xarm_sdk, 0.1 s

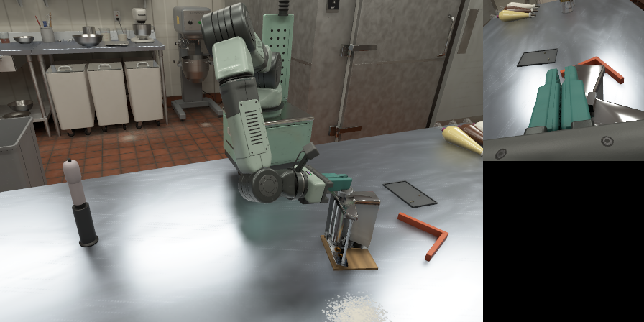R 438 -1 199, -3 99 -17, 100 3 0, 6. Camera 975 -466 579, -84 32 -44, 35 94 1
arm.set_servo_cartesian([438.0, -0.9, 199.2, -179.3, -80.3, 91.0])
arm.set_gripper_position(55)

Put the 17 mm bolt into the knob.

arm.set_servo_cartesian([437.5, 0.0, 199.3, -179.4, -80.0, 91.1])
arm.set_gripper_position(1)
